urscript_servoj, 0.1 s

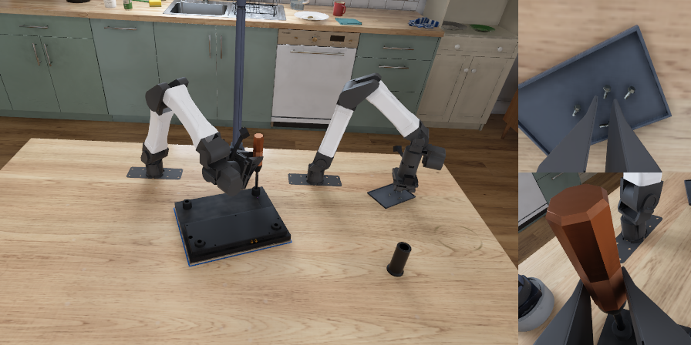R joints 44 22 98 62 21 87, 194 73 185, -66 66 -36, 71 71 0, 31. L joints -69 11 115 54 90 -79, 123 591 26, 0 0 -100, 16 99 0, 14. Camera 1206 47 850, -81 3 -58, 0 100 5
servoj([0.7701, 0.3855, 1.7095, 1.0848, 0.3690, 1.5247]) # right
rq_move(148) # right
servoj([-1.2116, 0.1854, 2.0084, 0.9439, 1.5714, -1.3763]) # left
rq_move(207) # left

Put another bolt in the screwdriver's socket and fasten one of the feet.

rq_move(182) # right
rq_move(208) # left
